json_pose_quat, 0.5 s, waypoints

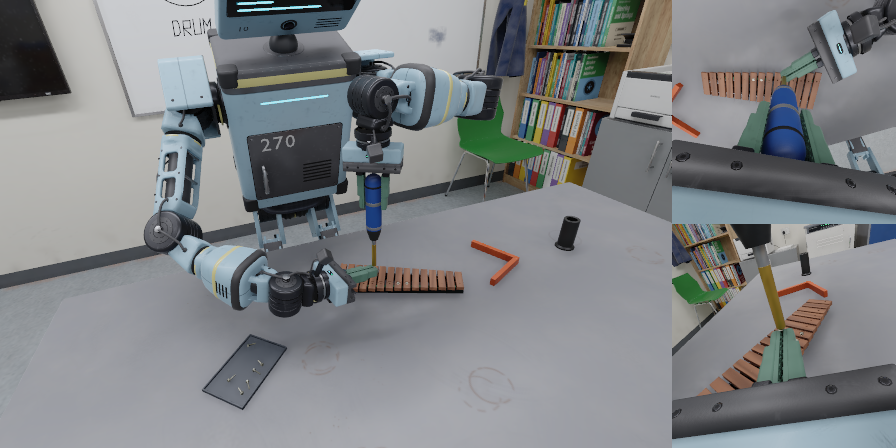R 449 67 87, -17 98 -14, 98 17 0, 2. L 451 77 262, -1 0 -100, -57 -82 1, 34. Base. Camera 1058 -186 585, -84 25 -49, 32 95 -7
{"right": {"position": [0.449, 0.067, 0.087], "rotation": [0.504, -0.486, -0.577, -0.421], "gripper": 0.002}, "left": {"position": [0.451, 0.077, 0.262], "rotation": [0.003, 0.955, -0.298, -0.003], "gripper": 0.034}, "base": [0.000, 0.000, 0.000]}

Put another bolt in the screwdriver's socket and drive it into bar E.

{"right": {"position": [0.449, 0.067, 0.088], "rotation": [0.505, -0.484, -0.576, -0.423], "gripper": 0.000}, "left": {"position": [0.449, 0.076, 0.267], "rotation": [0.000, 0.955, -0.298, -0.002], "gripper": 0.020}}
